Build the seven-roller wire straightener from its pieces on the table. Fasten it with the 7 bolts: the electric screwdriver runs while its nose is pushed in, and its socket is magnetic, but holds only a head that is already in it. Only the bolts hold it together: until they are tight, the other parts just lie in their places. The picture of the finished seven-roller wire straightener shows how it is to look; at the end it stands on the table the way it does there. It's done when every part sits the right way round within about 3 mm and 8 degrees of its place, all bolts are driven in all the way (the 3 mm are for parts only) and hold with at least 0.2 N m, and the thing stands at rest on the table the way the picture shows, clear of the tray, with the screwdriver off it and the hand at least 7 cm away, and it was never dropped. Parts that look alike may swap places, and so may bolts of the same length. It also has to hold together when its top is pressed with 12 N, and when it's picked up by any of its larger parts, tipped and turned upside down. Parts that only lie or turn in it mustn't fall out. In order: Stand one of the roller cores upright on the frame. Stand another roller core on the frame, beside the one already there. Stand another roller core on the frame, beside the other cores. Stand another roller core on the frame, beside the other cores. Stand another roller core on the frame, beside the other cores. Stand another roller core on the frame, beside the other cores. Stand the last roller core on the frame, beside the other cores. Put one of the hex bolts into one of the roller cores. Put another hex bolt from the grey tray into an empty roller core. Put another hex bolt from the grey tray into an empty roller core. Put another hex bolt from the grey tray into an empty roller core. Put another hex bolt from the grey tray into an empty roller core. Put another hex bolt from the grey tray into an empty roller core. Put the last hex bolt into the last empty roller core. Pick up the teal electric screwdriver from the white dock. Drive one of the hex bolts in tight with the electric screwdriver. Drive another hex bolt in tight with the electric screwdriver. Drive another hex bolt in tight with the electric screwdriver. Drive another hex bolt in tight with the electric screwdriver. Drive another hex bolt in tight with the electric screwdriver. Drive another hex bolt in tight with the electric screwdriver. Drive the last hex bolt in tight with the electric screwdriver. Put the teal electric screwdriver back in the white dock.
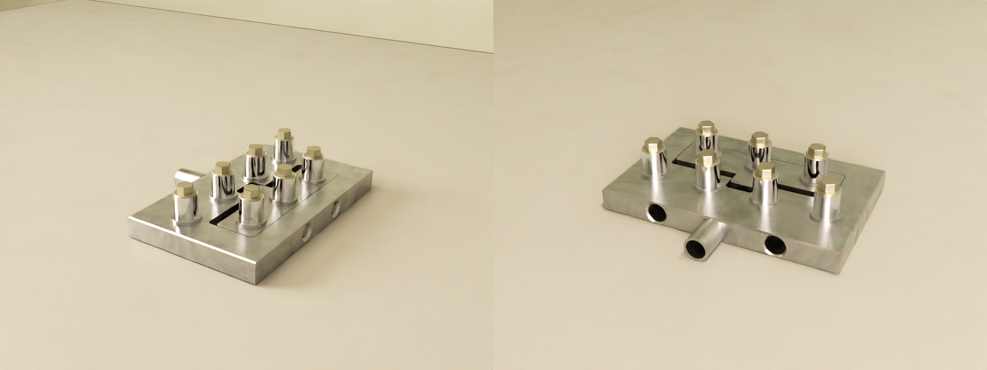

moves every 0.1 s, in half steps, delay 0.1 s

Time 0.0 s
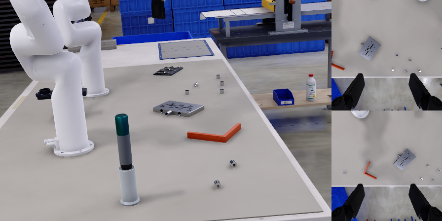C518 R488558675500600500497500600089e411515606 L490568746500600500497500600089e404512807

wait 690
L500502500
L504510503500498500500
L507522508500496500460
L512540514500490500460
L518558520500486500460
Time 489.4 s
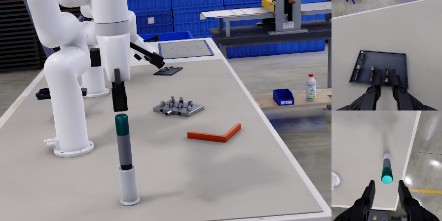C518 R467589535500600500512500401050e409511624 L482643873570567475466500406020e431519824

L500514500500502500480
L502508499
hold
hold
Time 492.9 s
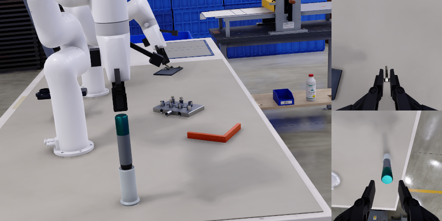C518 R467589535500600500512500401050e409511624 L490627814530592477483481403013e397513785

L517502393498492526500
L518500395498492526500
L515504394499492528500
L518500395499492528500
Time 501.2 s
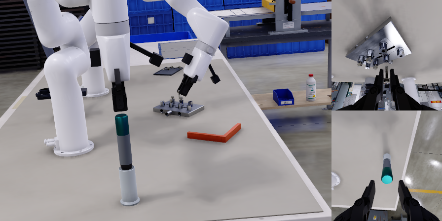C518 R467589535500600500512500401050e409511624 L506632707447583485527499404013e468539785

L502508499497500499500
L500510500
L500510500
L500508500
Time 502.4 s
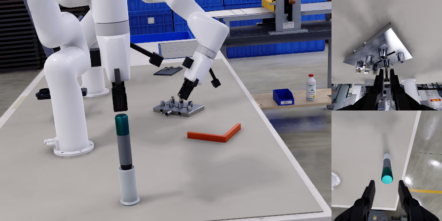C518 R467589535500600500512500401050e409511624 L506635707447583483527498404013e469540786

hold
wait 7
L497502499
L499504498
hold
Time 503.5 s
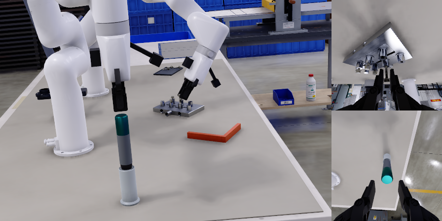C518 R467589535500600500512500401050e409511624 L506635707447583483527498404013e469540786

L504502498
L503502501
L503504501
L502502504
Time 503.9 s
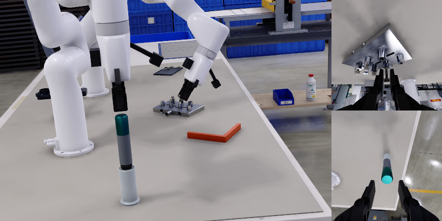C518 R467589535500600500512500401050e409511624 L506636707447583483527498404013e469541785

L499502503
L499502503
L498502501
L497502499
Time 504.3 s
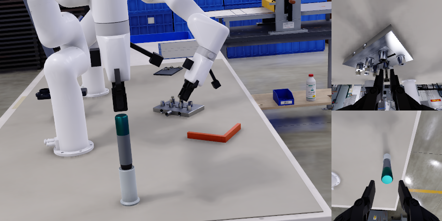C518 R467589535500600500512500401050e409511624 L506637707447583483527498404013e469541786

L497504499
L501502497
hold
hold
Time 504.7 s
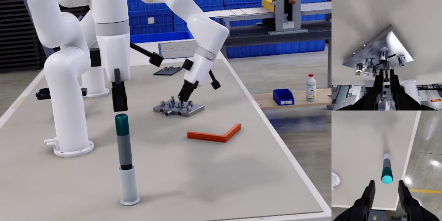C518 R467589535500600500512500401050e409511624 L506637707447583483527498404013e470541785

hold
hold
Le484486470
hold
hold
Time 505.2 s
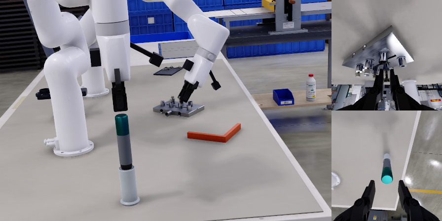C518 R467589535500600500512500401050e409511624 L506637707446583483526497404013e468540783

hold
hold
hold
L498502501
L497504499
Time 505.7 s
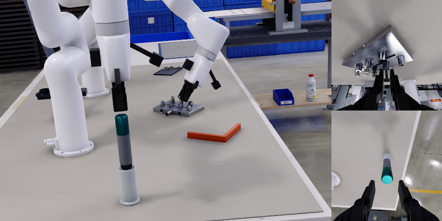C518 R467589535500600500512500401050e409511624 L506637707447583483527498404013e467539782

L499506498
L499508498
L500510500
L500510500
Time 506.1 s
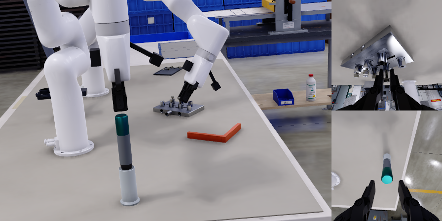C518 R467589535500600500512500401050e409511624 L506639707447583483527498404013e468540782

L500508500
L500506500
hold
hold
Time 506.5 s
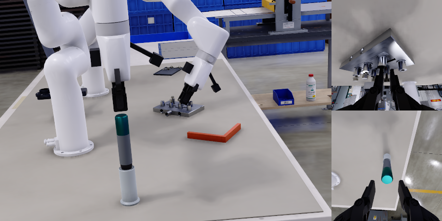C518 R467589535500600500512500401050e409511624 L506640707447583483527498404013e468540781

hold
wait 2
Le493494488
hold
hold
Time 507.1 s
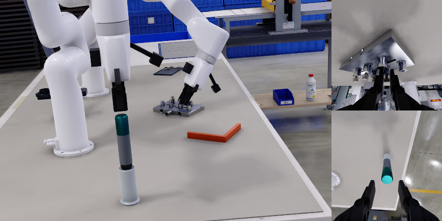C518 R467589535500600500512500401050e409511624 L506640707447583483527497404013e467540780

hold
hold
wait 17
L500500500500500500514
L500500500500500500510
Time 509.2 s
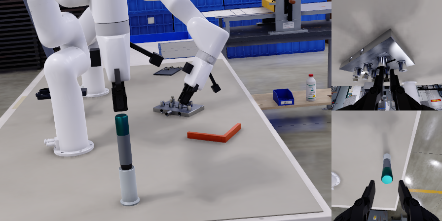C518 R467589535500600500512500401050e409511624 L506640707447583483527498404013e467539780

hold
hold
L500496500
L500486500
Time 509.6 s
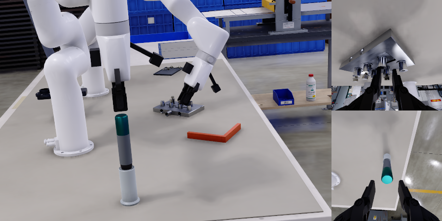C518 R467589535500600500512500401050e409511624 L506640707447583483527498404023e467539780

L500470504500498500496
L500454516505494502500
L498450538512488505500
L494458569520480507500
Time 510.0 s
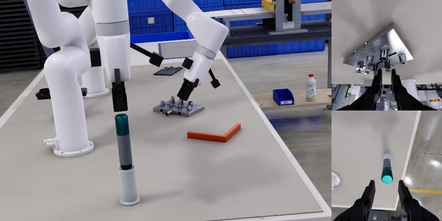C518 R467589535500600500512500401050e409511624 L506633709447583484530500404019e464535782

L492474598528470510500
L492486607531466511500
L490494606534466511500
L490502608535466510500
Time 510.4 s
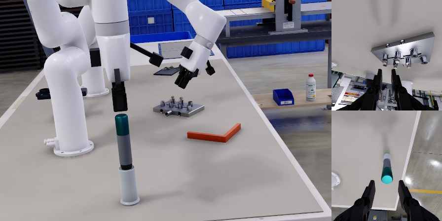C518 R467589535500600500512500401050e409511624 L504628726445583488546517413019e458529786

L489502609534466509500
L488500607534468509500
L490500608534468509500
L490502606535468506500
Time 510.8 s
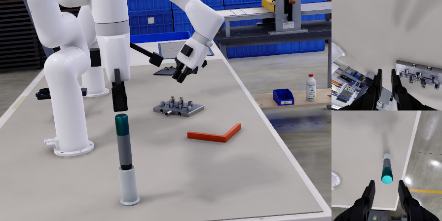C518 R467589535500600500512500401050e409511624 L502628751442581495565543437019e453524790

L492502607535468506500
L491502605535468506500
L489504609534468504500
L489504609536468503500
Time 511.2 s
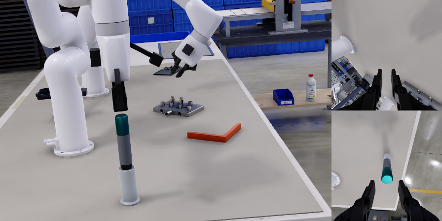C518 R467589535500600500512500401050e409511624 L500629774439580501575558468019e450522793

L490504606536468503500
L490504608538468502500
L490504608537470500500
L489504609537470500500
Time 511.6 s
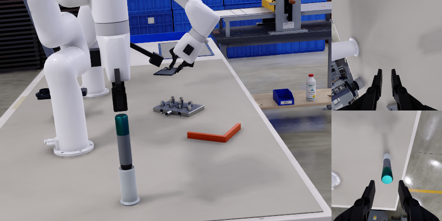C518 R467589535500600500512500401050e409511624 L498630797437578507578563502019e449522796

L489502609537468500500
L490502608537468500500
L491502610538470499500
L491502605538472498500e509508520
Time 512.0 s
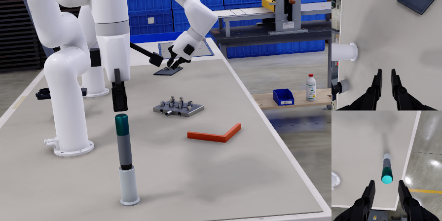C518 R467589535500600500512500401050e409511624 L496630820435575512573557537019e451523799

L491502605538472498500
L493500609538470498500
L494502606539472497500
L490504606538472495500
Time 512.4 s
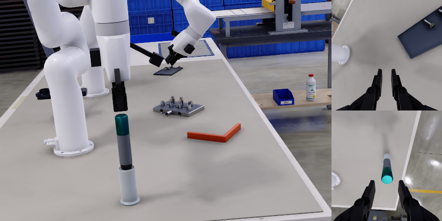C518 R467589535500600500512500401050e409511624 L495630843433572518563542565019e454525803

L490506608540472494500
L489508609540472494500
L492514602537474493500
L493520591533478493500
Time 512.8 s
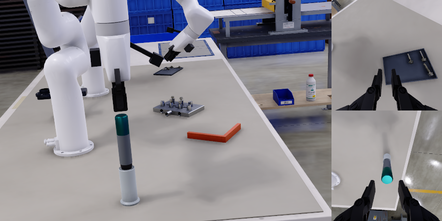C518 R467589535500600500512500401050e409511624 L493632865432569524548518586019e459530807

L494524576529482495500
L497528545517490498500
L501526522508496498500
L502514508
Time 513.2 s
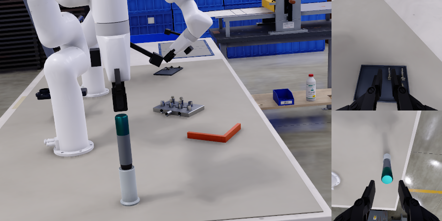C518 R467589535500600500512500401050e409511624 L492637878431567527538502593019e464535810

L499504503502500499500
hold
hold
hold
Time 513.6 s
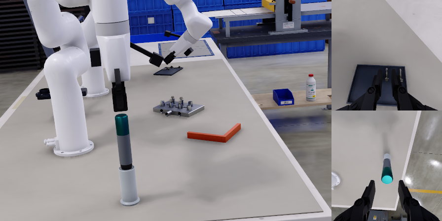C518 R467589535500600500512500401050e409511624 L492638879431567527537501593019e464536810

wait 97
L500504500
L500516500
L498526501500498500500
L498530501
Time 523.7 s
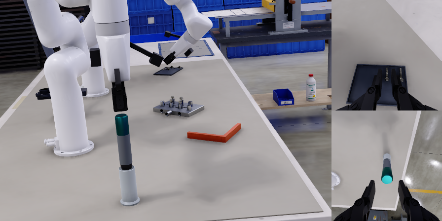C518 R467589535500600500512500401050e409511624 L492640879431567527537501593019e466537810

L501526502
L500520500
L500512500500500500480
L500506500
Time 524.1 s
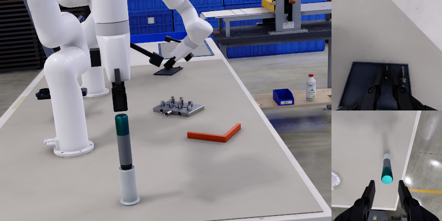C518 R467589535500600500512500401050e409511624 L492645879431567527537501593019e467539811

hold
hold
hold
hold
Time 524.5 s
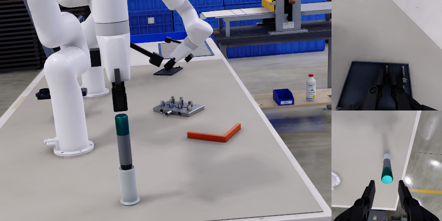C518 R467589535500600500512500401050e409511624 L492646879431567527537501593014e467540811

hold
hold
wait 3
Le512506480
hold
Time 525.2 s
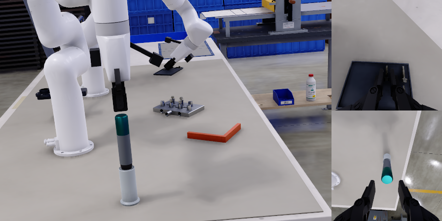C518 R467589535500600500512500401050e409511624 L492646880431567527537501593013e468540810

hold
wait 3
L500496500
L500486500
L500468500
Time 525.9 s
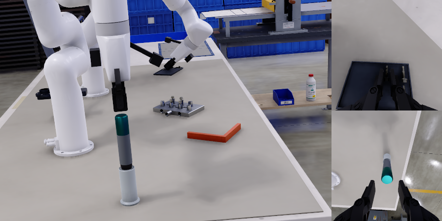C518 R467589535500600500512500401050e409511624 L492646879431567527537501593013e468540809

L502446499
L502434487496502500500
L506432456486506499500
L509442424478510498500
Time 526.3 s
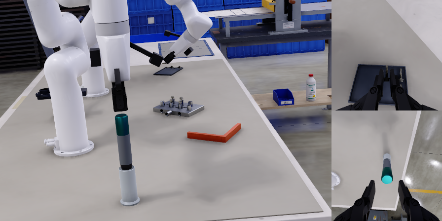C518 R467589535500600500512500401050e409511624 L492634877431568526538503593013e462532806

L512462405471512497500
L511480396469514497500
L515490394469516497500
L516496391468516495500
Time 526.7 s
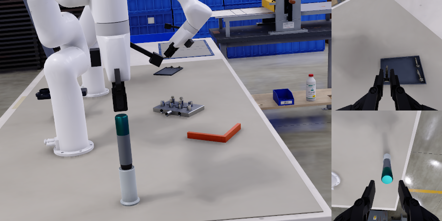C518 R467589535500600500512500401050e409511624 L494627858436574518547519586013e454525802

L513498390468516495500
L511498396469516494500
L516500391468516492500
L514502397470516491500
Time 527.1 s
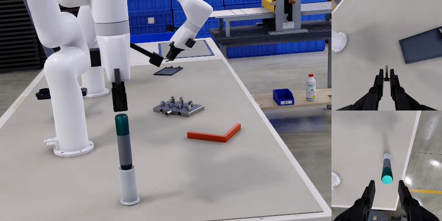C518 R467589535500600500512500401050e409511624 L497626837440579510557534575013e449521799

L512502398470516491500
L514500392469518489500
L511500396469518489500
L513500395471518489500
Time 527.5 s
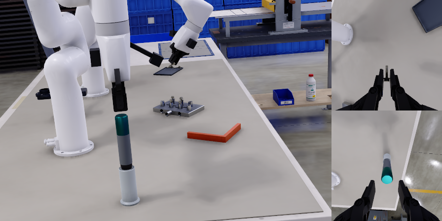C518 R467589535500600500512500401050e409511624 L499626813446584499569545556013e443518796

L514500392471518489500
L512500393473518488500
L513500395472518486500
L513500395472520486500
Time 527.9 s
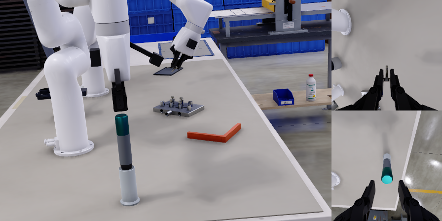C518 R467589535500600500512500401050e409511624 L502626793451587489578549538013e441517794

L512500398473518488500
L515500394473518485500
L513502395475520484500
L513502395474520482500
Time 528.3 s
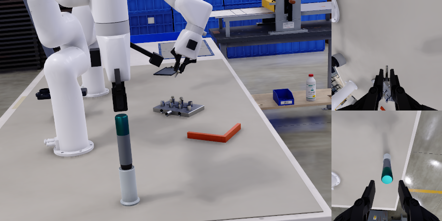C518 R467589535500600500512500401050e409511624 L504626767458588478588545514013e439516791

L513500395474518482500
L514500397476518481500
L515500394476518481500
L513502395478518480500
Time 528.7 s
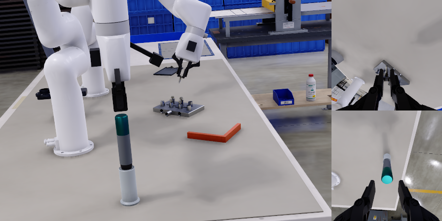C518 R467589535500600500512500401050e409511624 L507626745465588468594535493013e440517788

L514502397478518480500
L513502395477520478500
L515506394477520478500
L513510399479518478500
